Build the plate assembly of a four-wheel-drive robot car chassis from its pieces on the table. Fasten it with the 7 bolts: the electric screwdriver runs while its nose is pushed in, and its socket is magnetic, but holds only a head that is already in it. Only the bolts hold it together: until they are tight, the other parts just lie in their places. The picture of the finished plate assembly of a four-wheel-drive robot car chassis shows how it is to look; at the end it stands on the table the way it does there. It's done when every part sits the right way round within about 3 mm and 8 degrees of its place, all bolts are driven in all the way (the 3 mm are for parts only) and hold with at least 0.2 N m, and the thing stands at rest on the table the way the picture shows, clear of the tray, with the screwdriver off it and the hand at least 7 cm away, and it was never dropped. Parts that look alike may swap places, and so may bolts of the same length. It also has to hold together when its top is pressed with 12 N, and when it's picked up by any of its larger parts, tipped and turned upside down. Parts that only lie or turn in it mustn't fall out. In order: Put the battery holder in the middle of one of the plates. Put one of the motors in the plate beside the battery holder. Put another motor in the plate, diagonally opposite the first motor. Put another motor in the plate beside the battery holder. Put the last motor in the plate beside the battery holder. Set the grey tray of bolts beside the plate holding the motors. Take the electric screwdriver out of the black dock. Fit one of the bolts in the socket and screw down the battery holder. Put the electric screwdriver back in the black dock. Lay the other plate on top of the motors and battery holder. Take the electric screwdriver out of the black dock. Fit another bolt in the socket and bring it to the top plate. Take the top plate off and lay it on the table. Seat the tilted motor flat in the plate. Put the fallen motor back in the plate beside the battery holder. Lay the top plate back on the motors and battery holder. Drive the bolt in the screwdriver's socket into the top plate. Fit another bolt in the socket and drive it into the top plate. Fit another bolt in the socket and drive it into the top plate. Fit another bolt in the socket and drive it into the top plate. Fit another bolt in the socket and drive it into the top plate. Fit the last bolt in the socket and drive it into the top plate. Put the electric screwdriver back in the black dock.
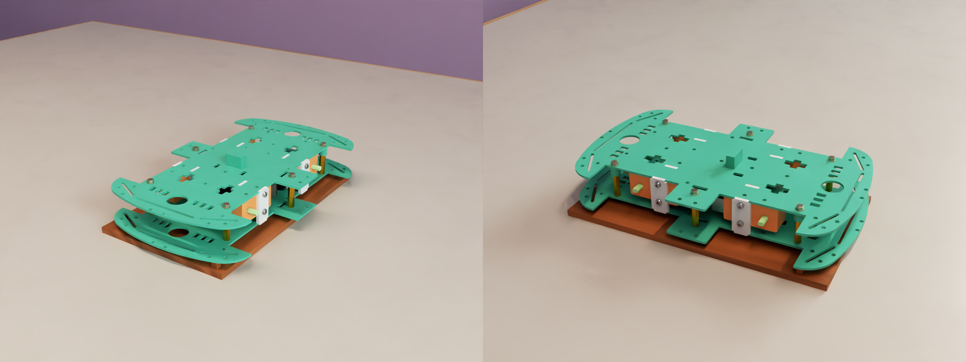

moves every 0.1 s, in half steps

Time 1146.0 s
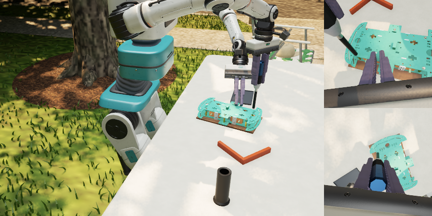C528 R592624531501600498413500450028e539533484 L578651537489570430401501517009e572570650

R500494500
R501496502
R501500502
R500502500
R499502498
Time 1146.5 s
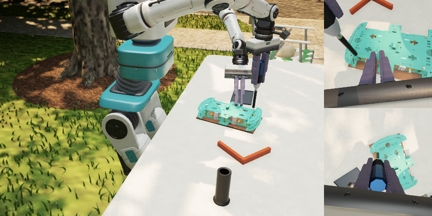C528 R592623531500600498413499450028e539533484 L578651537489570430401501517009e572570650

R498502497
R501502494
R503502498
R504502502
R502502503
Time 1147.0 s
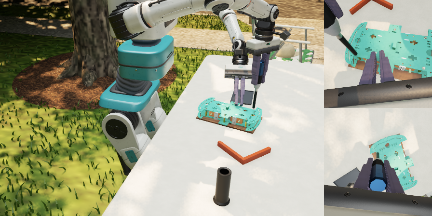C528 R592624531500600498413499450028e539533484 L578651537489570430401501517009e572570650

R498498501
R497498499
R498500497
R501500497
R504498500
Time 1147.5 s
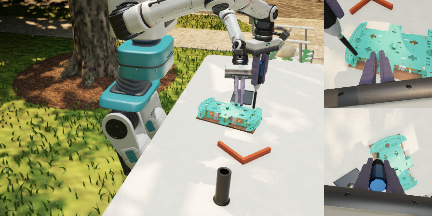C528 R592624531501600498413500450028e539533484 L578651537489570430401501517009e572570650

R504498502
R500500504
R498500504
R496500500
R499498498
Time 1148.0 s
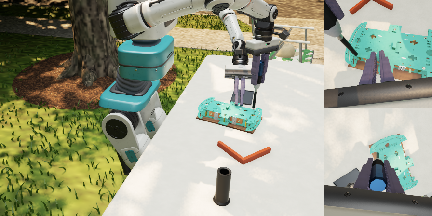C528 R592624531501600498413500450028e539533484 L578651537489570430401501517009e572570650

R502498499
hold
hold
hold
hold
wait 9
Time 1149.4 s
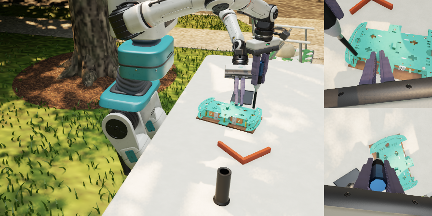C528 R592624531501600498413499450028e539533484 L578651537489570430401501517009e572570650

hold
hold
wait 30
R502500499
R502506499
R500510500
